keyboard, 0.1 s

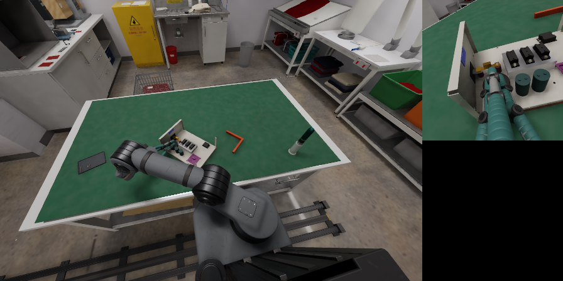R -243 712 513, 51 34 79, 83 -45 -34, 9. Base. Camera 772, 0 80 60, 100 0 0

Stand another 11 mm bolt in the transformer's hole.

> x3
